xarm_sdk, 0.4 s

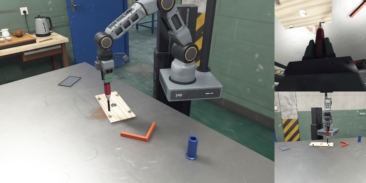R 232 -429 985, 0 0 -100, 93 36 0, 28. Base. Camera 1313 -375 1477, -88 8 -47, 9 100 -2
arm.set_servo_cartesian([231.6, -429.1, 985.0, -179.8, -0.2, 110.8])
arm.set_gripper_position(257)
base.move(0.0, 0.0, 0.0)

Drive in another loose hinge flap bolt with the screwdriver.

arm.set_servo_cartesian([237.2, -425.4, 970.7, -179.8, -0.1, 110.8])
arm.set_gripper_position(0)
